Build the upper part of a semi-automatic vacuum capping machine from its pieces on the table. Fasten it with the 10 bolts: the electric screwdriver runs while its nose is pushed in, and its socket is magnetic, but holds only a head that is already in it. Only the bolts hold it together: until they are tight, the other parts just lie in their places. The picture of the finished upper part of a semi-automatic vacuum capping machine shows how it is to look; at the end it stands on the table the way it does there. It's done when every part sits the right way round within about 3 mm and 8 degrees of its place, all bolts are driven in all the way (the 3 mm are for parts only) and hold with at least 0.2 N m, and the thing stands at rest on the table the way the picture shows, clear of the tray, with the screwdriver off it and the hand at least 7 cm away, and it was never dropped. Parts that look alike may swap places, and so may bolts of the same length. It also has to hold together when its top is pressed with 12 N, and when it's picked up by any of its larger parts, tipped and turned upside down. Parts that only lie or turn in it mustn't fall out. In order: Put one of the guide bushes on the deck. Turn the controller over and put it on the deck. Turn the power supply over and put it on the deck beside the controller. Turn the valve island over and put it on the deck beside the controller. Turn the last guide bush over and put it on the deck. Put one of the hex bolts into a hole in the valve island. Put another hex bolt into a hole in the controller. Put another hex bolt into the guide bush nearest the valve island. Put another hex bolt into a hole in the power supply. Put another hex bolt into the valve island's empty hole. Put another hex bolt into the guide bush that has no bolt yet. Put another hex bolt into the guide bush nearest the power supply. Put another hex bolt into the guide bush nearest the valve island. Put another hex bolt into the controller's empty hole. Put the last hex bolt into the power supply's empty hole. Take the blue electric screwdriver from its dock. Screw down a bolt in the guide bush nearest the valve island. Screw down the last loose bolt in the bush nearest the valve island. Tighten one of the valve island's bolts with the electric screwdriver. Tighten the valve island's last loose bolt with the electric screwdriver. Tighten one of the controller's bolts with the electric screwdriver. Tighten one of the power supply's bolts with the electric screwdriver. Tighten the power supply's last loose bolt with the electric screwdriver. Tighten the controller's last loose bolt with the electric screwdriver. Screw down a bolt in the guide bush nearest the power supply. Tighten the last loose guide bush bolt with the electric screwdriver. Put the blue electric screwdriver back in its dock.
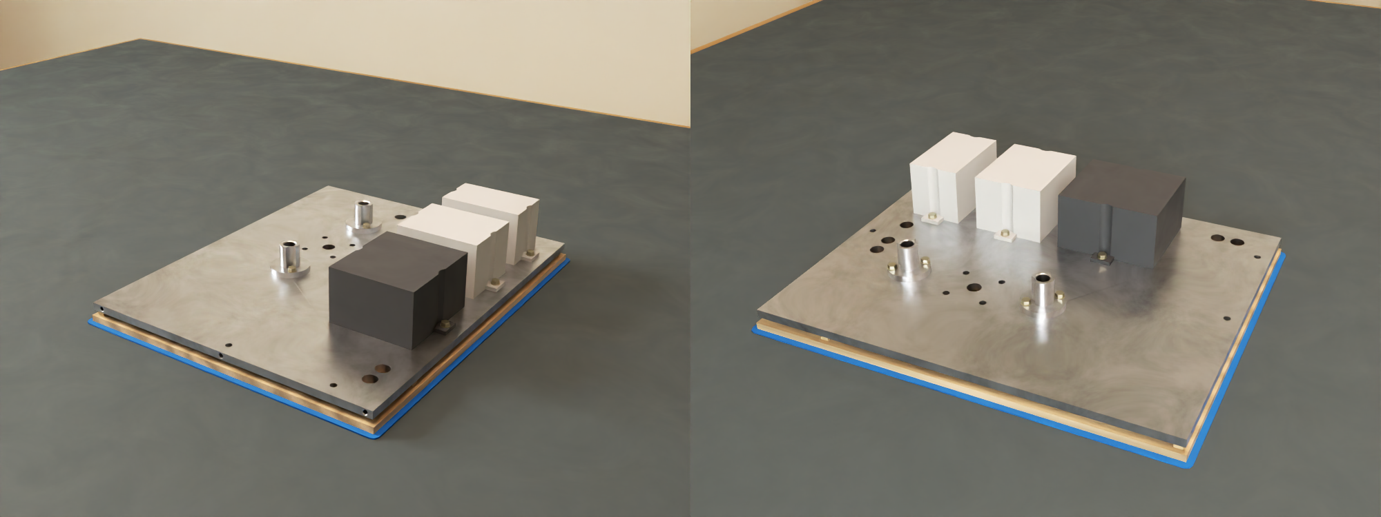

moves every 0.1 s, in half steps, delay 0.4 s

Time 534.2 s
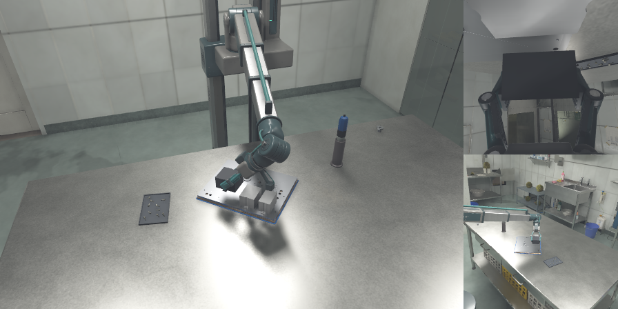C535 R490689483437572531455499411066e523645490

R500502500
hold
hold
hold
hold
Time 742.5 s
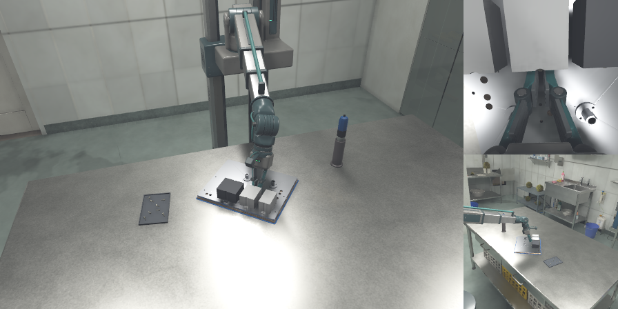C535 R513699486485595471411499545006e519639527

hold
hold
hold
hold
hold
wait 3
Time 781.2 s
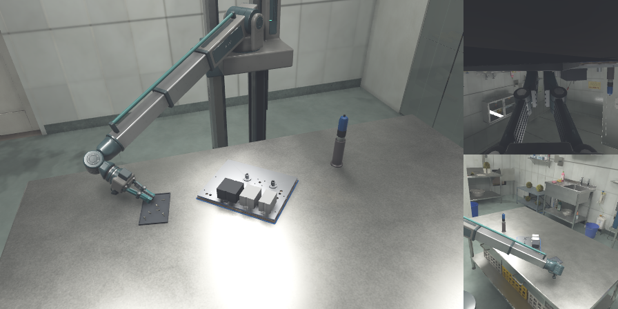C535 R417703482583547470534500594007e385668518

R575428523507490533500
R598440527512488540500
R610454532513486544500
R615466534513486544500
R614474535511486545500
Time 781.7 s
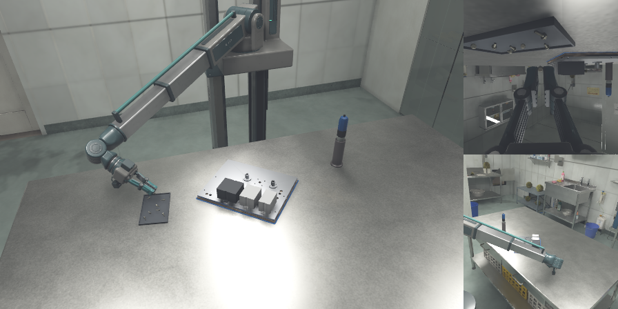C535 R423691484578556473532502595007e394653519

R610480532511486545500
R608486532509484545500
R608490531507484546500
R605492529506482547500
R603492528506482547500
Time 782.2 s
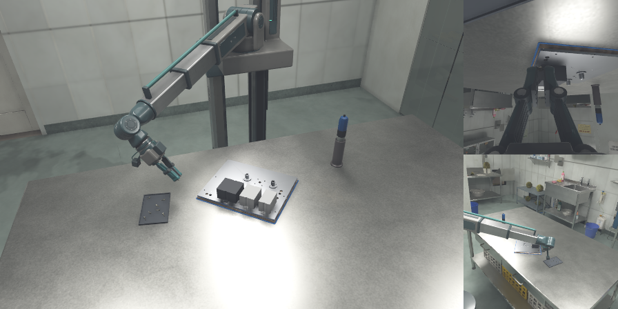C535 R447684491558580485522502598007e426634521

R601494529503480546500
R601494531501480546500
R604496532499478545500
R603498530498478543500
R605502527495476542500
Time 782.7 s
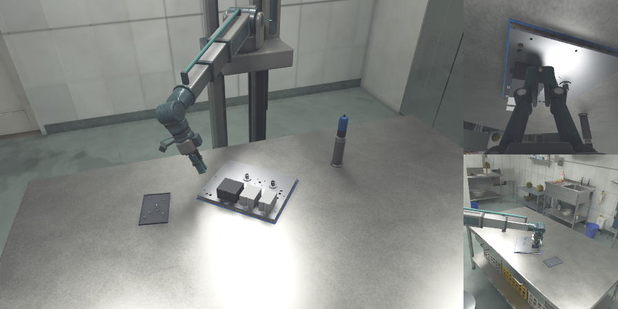C535 R469682497530595495509502600007e459625523

R605504527495474542500
R609508528495472540500
R612514529494472538500
R605524527495472534500
R595532524497474528500
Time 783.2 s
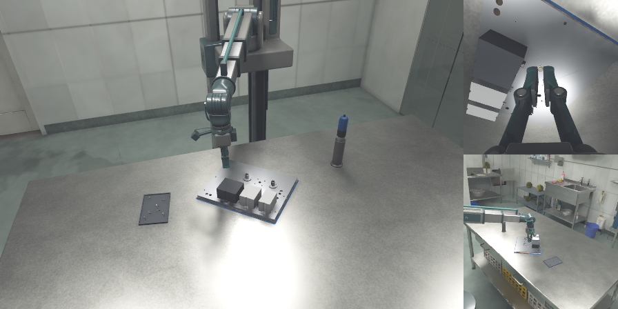C535 R490681503500600495491504599007e493622530

R567544517500480523500
R537554510502486518500
R509556501
R490550497
R488534496
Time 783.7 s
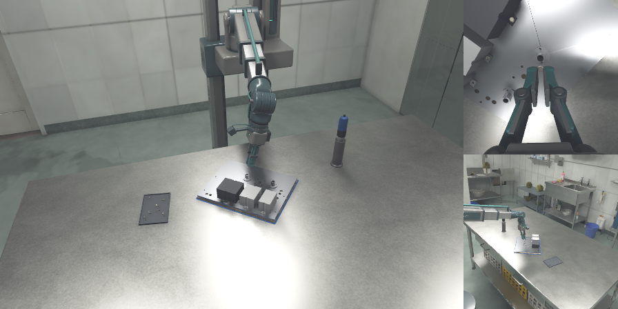C535 R511686508477597490471503596007e521627538

hold
R497506499500500500500
hold
hold
hold
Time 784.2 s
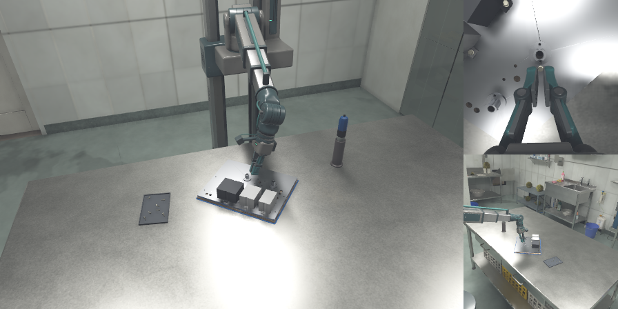C535 R511695508473596490468501595007e524636538

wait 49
R498502501502500499500
R496504499504502499500
R493506498503502497500
R495504498
hold
hold
hold
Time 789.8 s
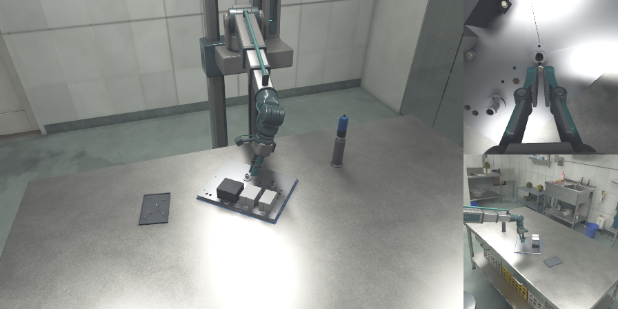C535 R511696508473596492469499595007e523636537

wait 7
R500504500
R500508500
R500512500
R500512500
hold
hold
hold
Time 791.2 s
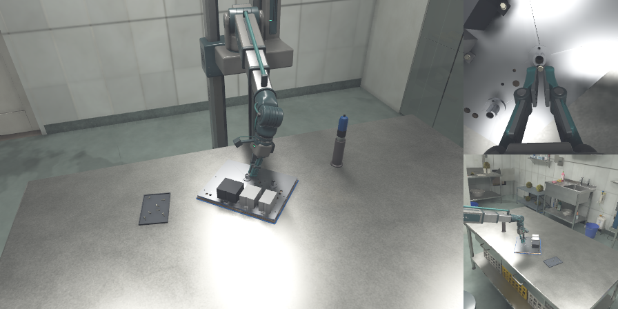C535 R510697508474596492469499595007e522637536

hold
hold
hold
hold
hold
hold
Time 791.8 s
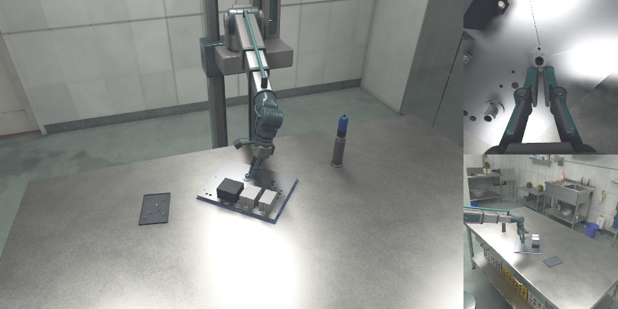C535 R510698508474596492469500595007e522638536

hold
hold
hold
hold
hold
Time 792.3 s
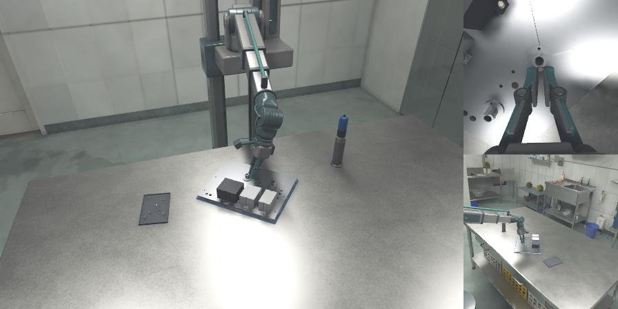C535 R510698508474596492469499595007e522638536

hold
hold
hold
hold
hold
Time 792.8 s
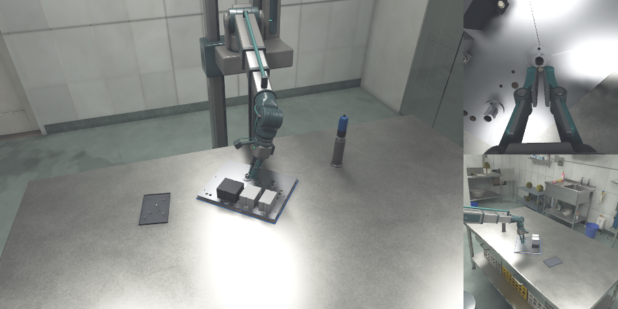C535 R510698508474596492469499595007e522638536

hold
hold
hold
hold
hold
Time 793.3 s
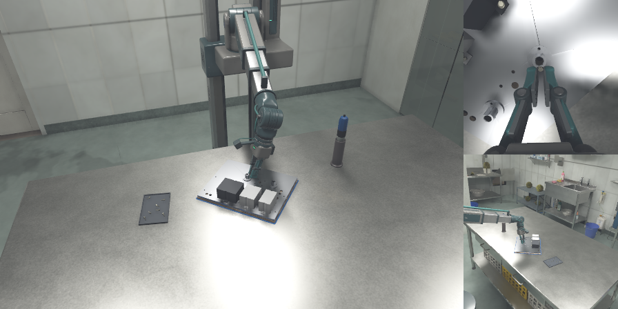C535 R510698508474596492469499595007e522638536

hold
hold
hold
hold
hold
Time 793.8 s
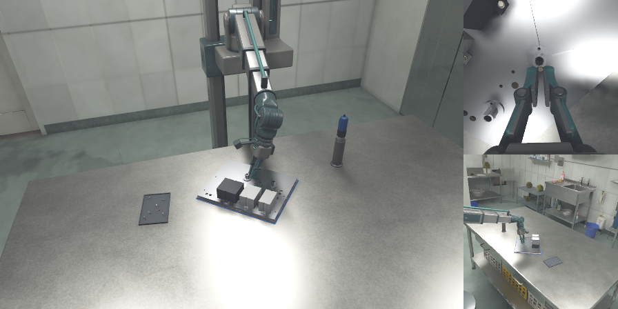C535 R510698508474596492469499595007e522638536

hold
hold
hold
hold
hold
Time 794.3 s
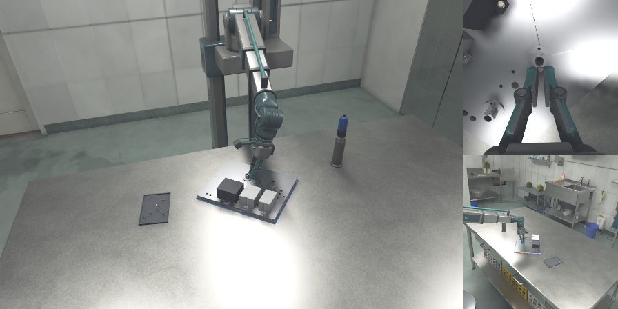C535 R510698508474596492469499595007e522638536

hold
hold
hold
hold
hold
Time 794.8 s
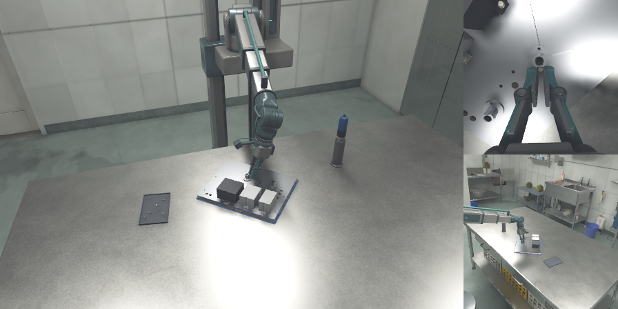C535 R510698508474596492469499595007e522638536

hold
hold
hold
hold
hold
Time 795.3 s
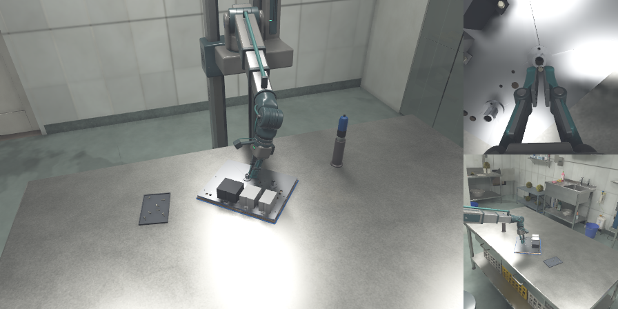C535 R510698508474596492469499595007e522638536

hold
hold
hold
hold
hold
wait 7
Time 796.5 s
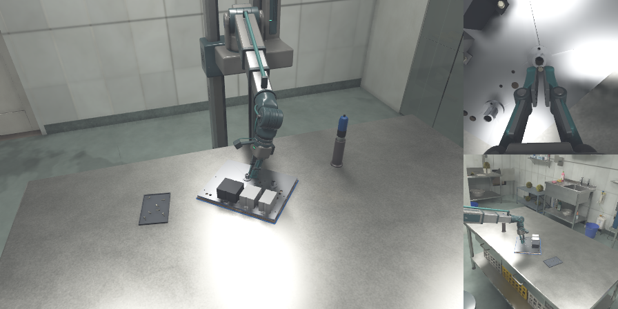C535 R510698508474596492469499595007e522638536

hold
hold
hold
hold
hold
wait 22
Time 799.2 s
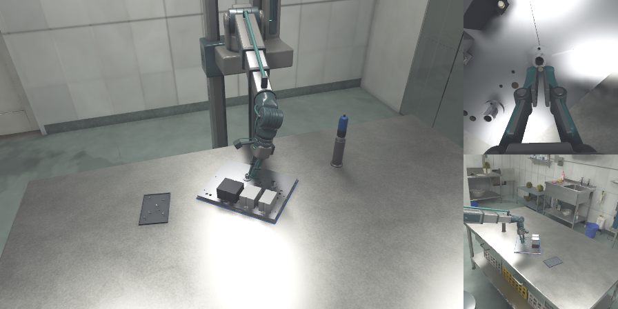C535 R510698508474596492469499595007e522638536

hold
hold
hold
hold
hold
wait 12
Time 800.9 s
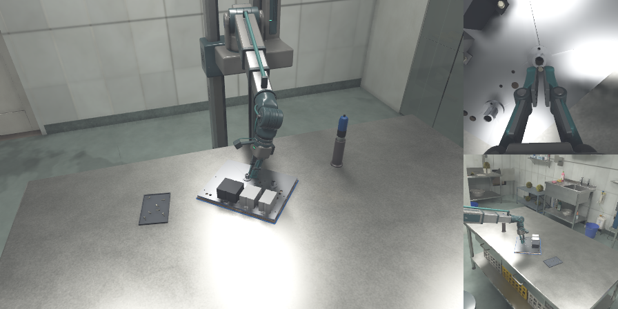C535 R510698508474596492469499595007e522638536

hold
hold
hold
hold
R500500500500500500505
hold
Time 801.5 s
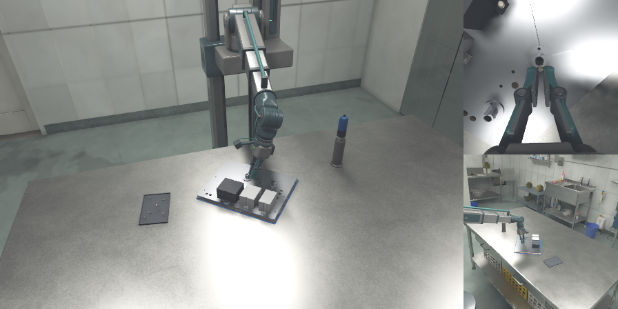C535 R510698508474596492469499595007e522638536

hold
hold
R500500500500500500511
R503486501
R507464502497502497500
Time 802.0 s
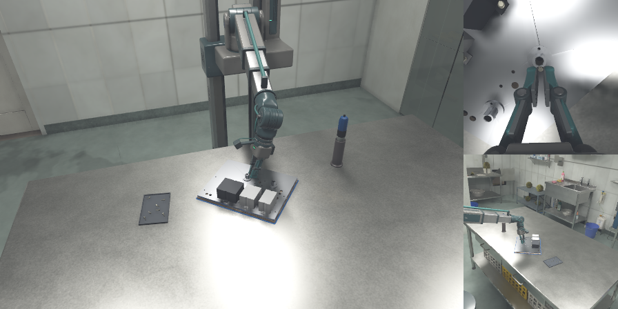C535 R510698508474596492469499595013e522638536

R501442497494506489500
R487430487489512480500
R462434477486520473500
R442448467485526469500
R429464461486528467500
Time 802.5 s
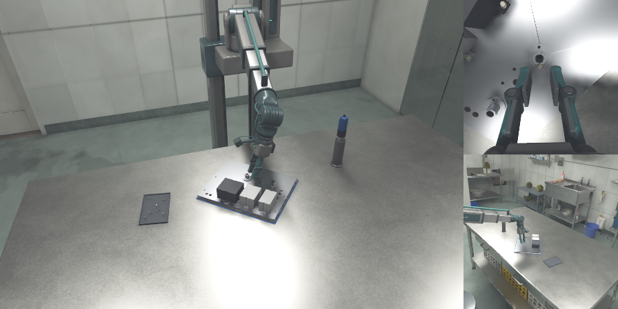C535 R511694508476597491470501595024e522634537

R424476456488530464500
R424484456488528464500
R424488456488530464500
R425490460488528464500
R426492462488528464500
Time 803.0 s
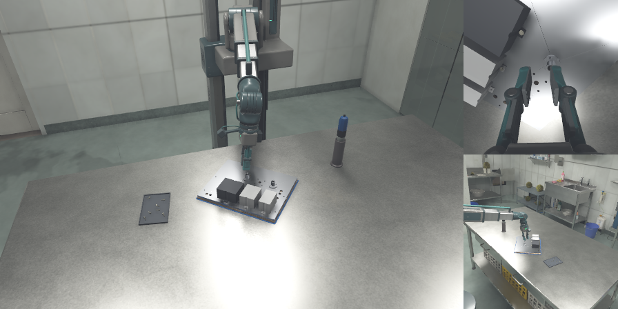C535 R500683502495599485489515598024e504624535

R426494464488528464500
R426494464488528464500
R428496463487528462500
R428498461487528462500
R428500461485528463500
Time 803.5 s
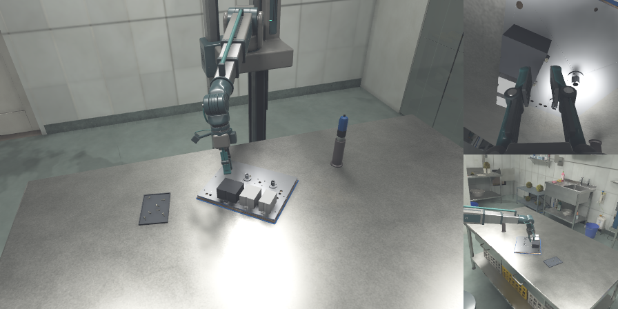C535 R484681493516595475514523596024e480624532

R428502461486528465500
R428504461486530465500
R429506461486530465500
R427508460485528463500
R424508458485528463500
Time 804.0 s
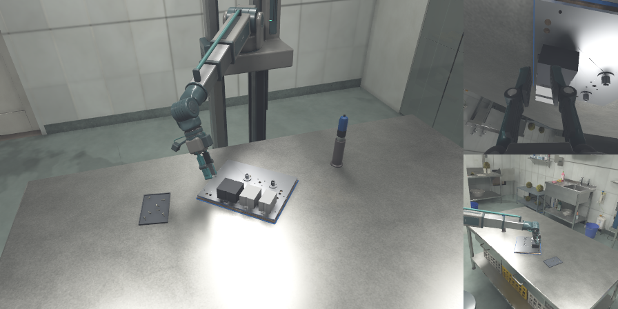C535 R469681486535586461539524589024e458629531

R418508458486528465500
R418510458486528465500
R415516457486528465500
R413522456486528465500
R415532457488528466500
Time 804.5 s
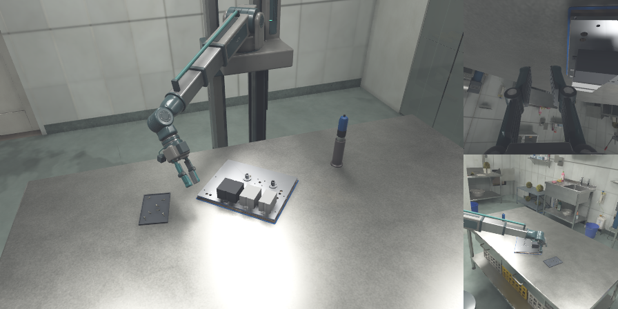C535 R454683477545570445562519576024e439638530

R424542463491524469500
R442552471495520474500
R460554482497516480500
R480554490499510485500
R490546495499506492500
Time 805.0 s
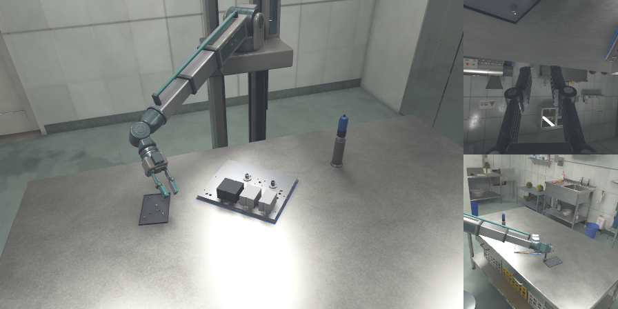C535 R437688469548553430579508561024e422651529

R497534499
hold
hold
R500502500
hold
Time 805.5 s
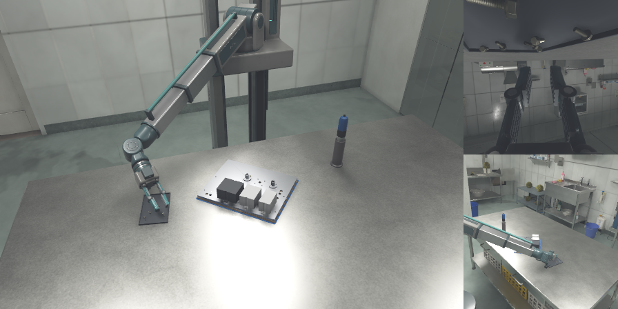C535 R431698466549547426583500555024e417663528

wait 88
R500502500500500500486
R500510500
R500518500
R500520500500502500500
R500516500
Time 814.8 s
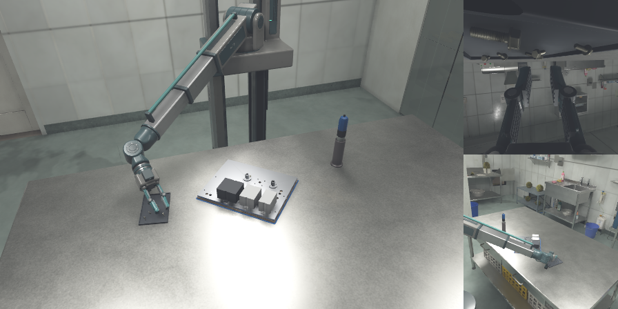C535 R431699466548547426584500555023e417664528

R500510500
R500506500
hold
hold
hold
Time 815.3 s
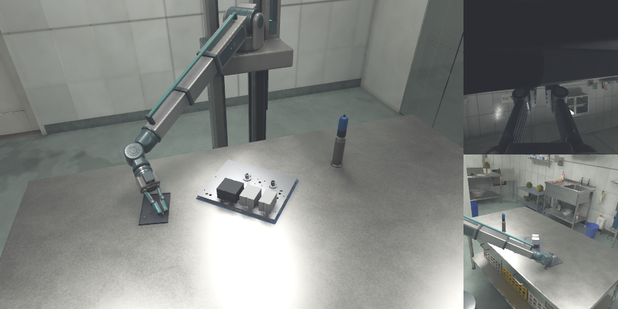C535 R431702466548547426584500554009e417667528

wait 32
R500500500500500500497
hold
hold
hold
R500496500
R502478499499498503500
R506456500498496507500
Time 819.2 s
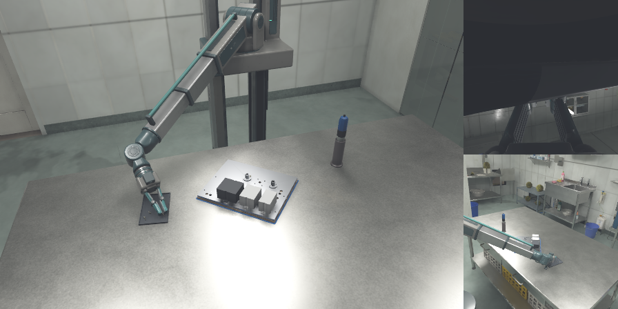C535 R431703466548547426584500554007e417667528

R516436503497490516500
R530426507496484527500
R548426511495478534500
R561432513496474537500
R572444513497472539500
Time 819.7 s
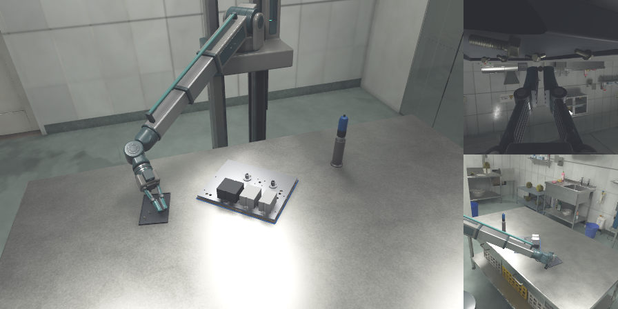C535 R432697466548548426583504556007e418662528

R574456513498472539500
R572466513498472539500
R571472516500470536500
R571476516500470536500
R572482518500470536500
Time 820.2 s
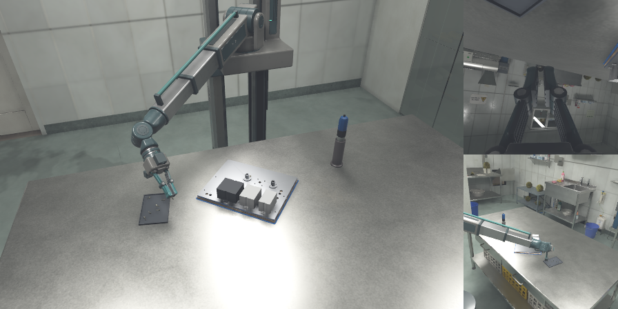C535 R444684469546558433568525569007e430644528

R572484518500470536500
R571486516500468536500
R571488516500468536500
R568492515500468536500
R567492515500468536500
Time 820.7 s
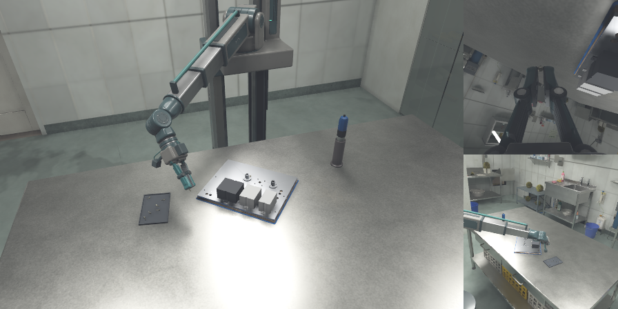C535 R459679472542570442543540581007e445634527

R567492515500468536500
R567494515500468536500
R568496513502468535500
R566498513502468535500
R564498514502466535500
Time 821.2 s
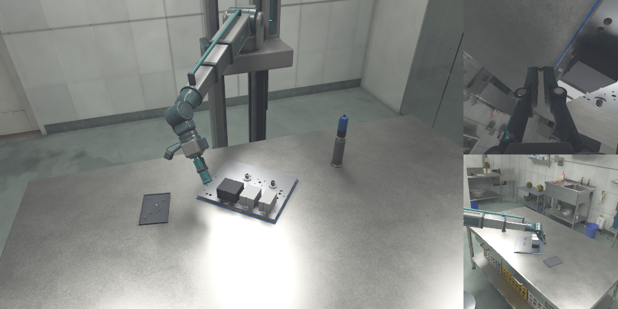C535 R473676475535580451512548587007e461627526

R564500514501466534500
R566500513501466534500
R568502513501466534500
R570504512501466534500
R572506511501466534500
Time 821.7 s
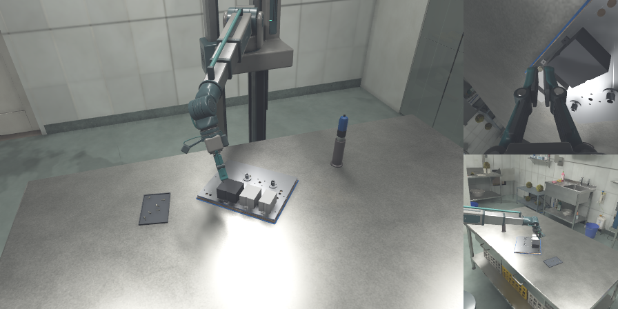C535 R487676478524588459479546586007e479623525

R572506511501466534500
R572508511501464534500
R572510513502464531500
R574514513502464531500
R574518513505466532500
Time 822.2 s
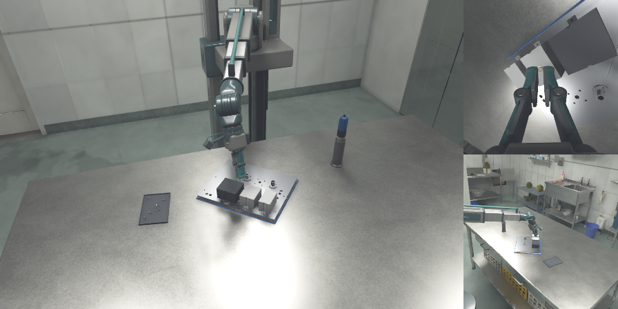C535 R502676480511592463449537578007e497621526

R575526510505466532500
R575534508505466532500
R566546503506468530500
R554554496507470527500
R535558490508478523500
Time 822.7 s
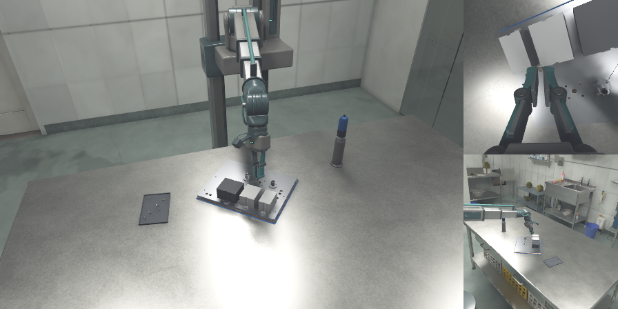C535 R517679482498594467424520562007e516623526

R517558488508484516500
R501552485
R495544487
R494528489501498502500
R498514494
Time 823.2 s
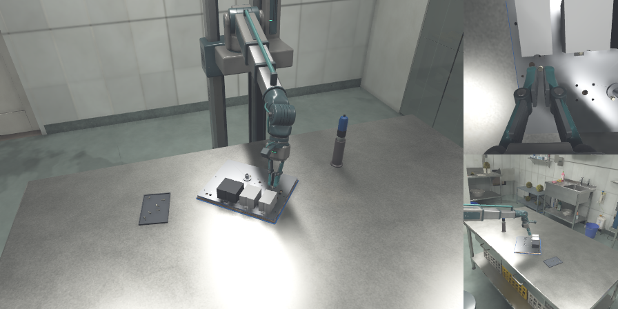C535 R528690482487594470411502546007e531632523

hold
hold
R500500500
hold
hold
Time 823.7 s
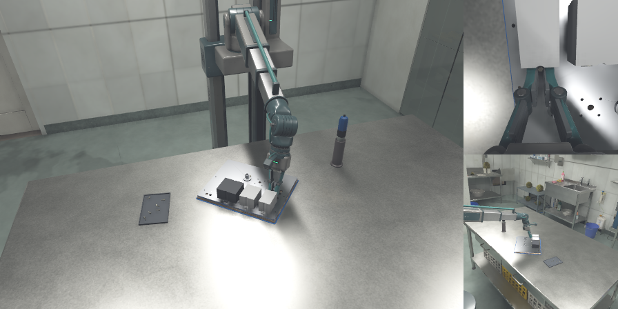C535 R527696480485594471410500545007e531638521

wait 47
R500502500
R498504501496498499500
R498506501496496499500
hold
hold
hold
hold
hold
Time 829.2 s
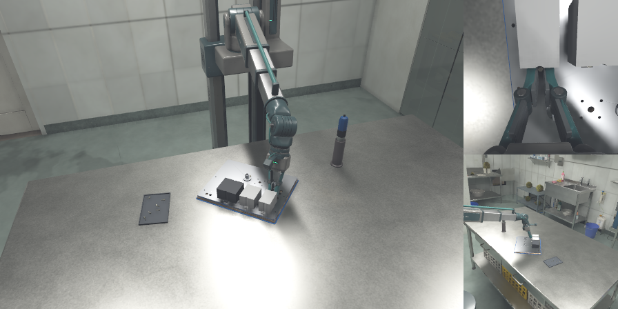C535 R527697480486594469410501543007e531638522

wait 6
R500502500
R500506500
R500510500
R500512500
hold
hold
hold
hold
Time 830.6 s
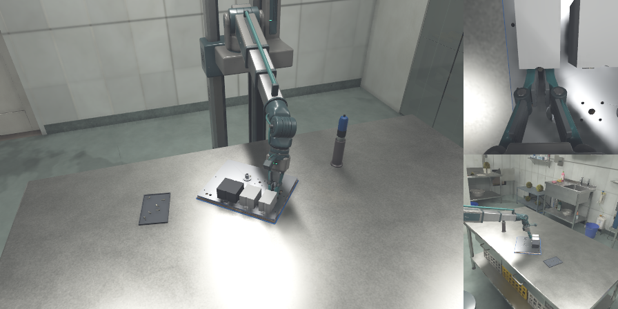C535 R527698480486594468410501543007e531640522

hold
hold
hold
hold
hold
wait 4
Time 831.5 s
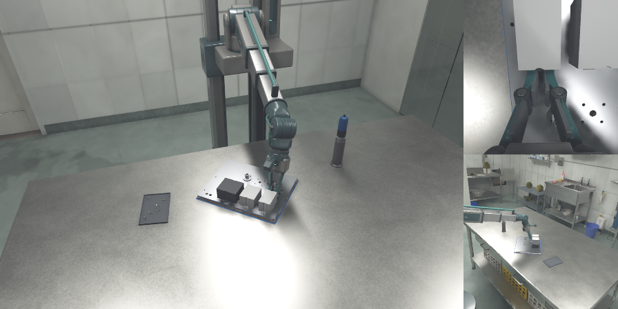C535 R527699480486594468410501543007e531640522

hold
hold
hold
hold
hold
hold
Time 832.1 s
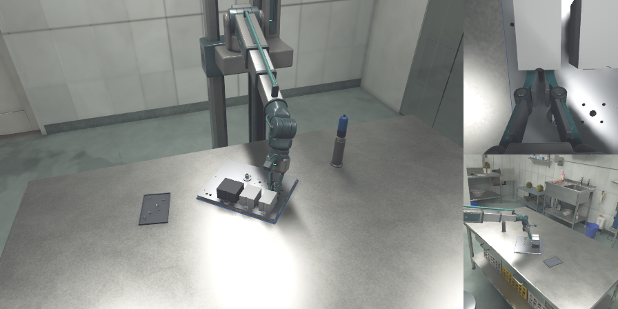C535 R527699480486594468410501543007e531640522

hold
hold
hold
hold
hold
hold
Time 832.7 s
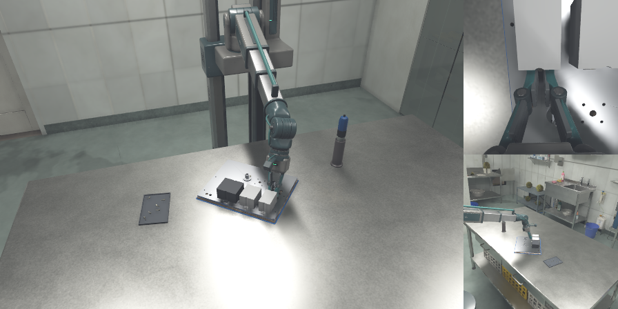C535 R527699480486594468410501543007e531640522

hold
hold
hold
hold
hold
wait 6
